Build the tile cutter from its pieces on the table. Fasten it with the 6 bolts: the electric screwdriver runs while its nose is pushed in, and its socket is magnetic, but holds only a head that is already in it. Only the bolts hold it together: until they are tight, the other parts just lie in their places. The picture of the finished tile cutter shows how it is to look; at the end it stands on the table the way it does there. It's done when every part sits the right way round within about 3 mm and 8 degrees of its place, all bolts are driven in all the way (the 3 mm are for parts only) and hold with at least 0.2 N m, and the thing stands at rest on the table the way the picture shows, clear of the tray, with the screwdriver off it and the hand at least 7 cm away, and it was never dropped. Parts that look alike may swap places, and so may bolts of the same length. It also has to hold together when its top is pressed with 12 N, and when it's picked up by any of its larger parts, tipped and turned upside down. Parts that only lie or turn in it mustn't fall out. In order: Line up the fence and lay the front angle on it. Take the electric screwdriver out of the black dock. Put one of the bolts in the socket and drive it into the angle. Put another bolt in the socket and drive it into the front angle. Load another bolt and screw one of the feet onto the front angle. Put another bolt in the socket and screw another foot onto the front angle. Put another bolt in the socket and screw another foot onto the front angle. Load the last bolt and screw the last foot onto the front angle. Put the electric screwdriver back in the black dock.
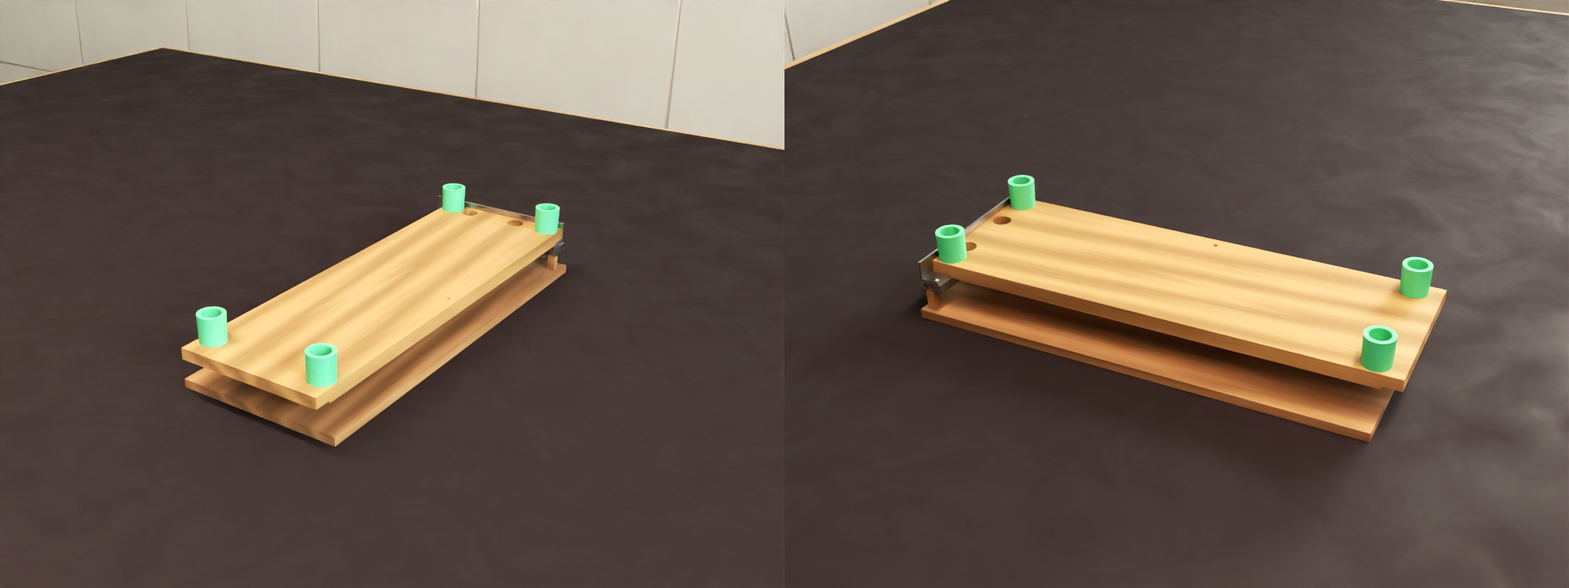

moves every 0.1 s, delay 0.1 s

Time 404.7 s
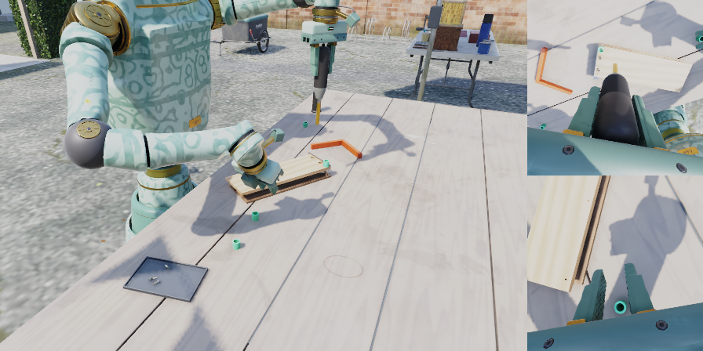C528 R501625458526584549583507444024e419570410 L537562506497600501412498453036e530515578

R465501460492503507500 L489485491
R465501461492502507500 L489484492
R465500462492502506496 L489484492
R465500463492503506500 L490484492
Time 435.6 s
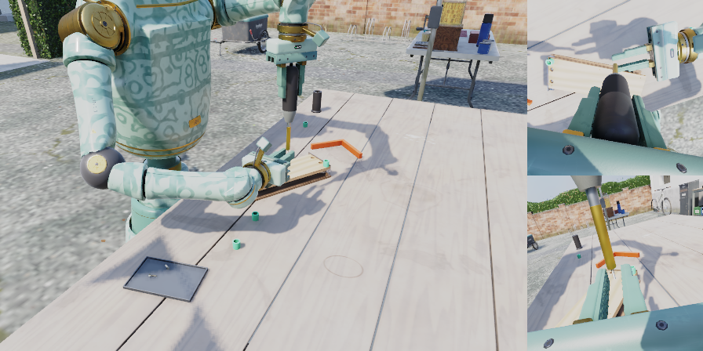C528 R516607476556501583583499444015e414593430 L515568475497600501412498453036e521515547

L499494500
R499500500 L499490501
R497500496 L502487506
R494500492500500500505e495501500 L506487513
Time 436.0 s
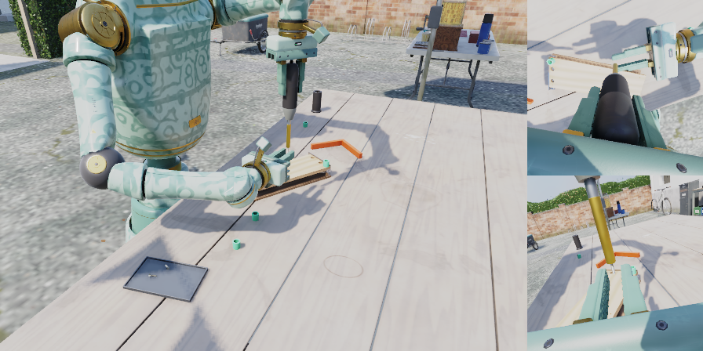C528 R516607476556501583583499444015e414593430 L515566475497600501412498453036e521514547

R490502485498498500500 L511492525
R486505481496496501500 L516499535
R484509476493495503500 L520504541e517507540
R483513475491493504504 L521506544
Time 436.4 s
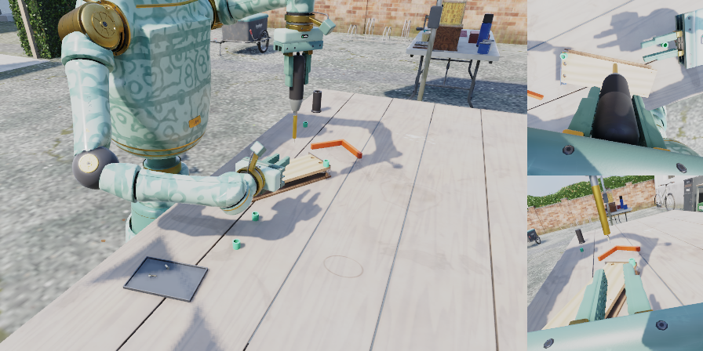C528 R511608469553505585585498447020e411592427 L520564487498600500412498453036e525512557

R483515474490491504500 L521507544
R482516473489490504503 L521507546
R481516474489490505500 L520507547
R482516474489490505504 L521507546
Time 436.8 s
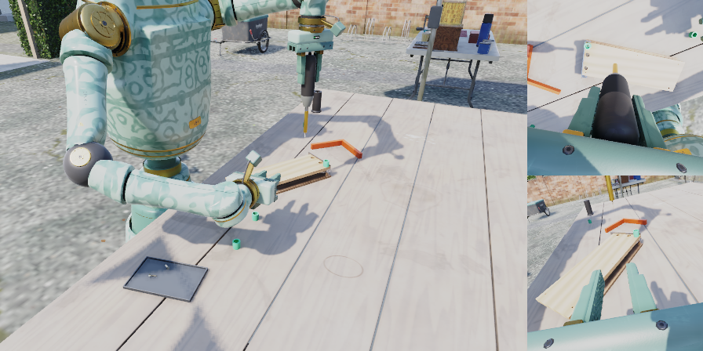C528 R504615457541521589591496459027e412586420 L529568506498600500412498453036e530516576

R482516473489490504500 L522508545
R482516473489490504503 L523508545
R482515474489491504500 L521507544
R483514476490491504500 L519506541
